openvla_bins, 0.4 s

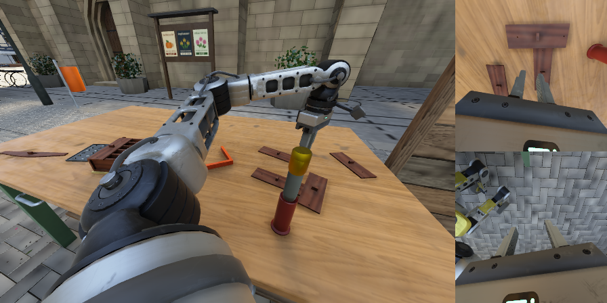R 393 200 -148, 0 86 51, 100 3 -6, 56. L 242 -9 476, -3 85 53, -76 32 -56, 23. Base. Head 64 31. Camera 1127, 0 -86 -51

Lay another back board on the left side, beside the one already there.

128 128 128 128 128 128 130 157 178 116 133 94 113 53 128 128 128 128 128
